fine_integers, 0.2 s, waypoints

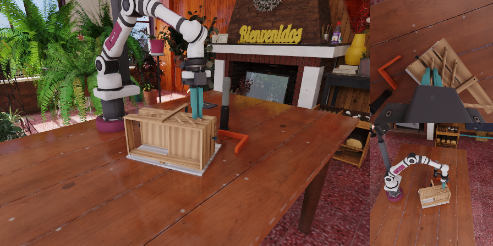R 498 46 165, 9 -4 -100, -40 -92 0, 6. Camera 954 -446 395, -67 65 -36, 69 72 -1
49843,4558,16472,30515,-6328,1464,643

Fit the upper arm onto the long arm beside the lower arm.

49831,4559,16290,30512,-6325,1463,2042
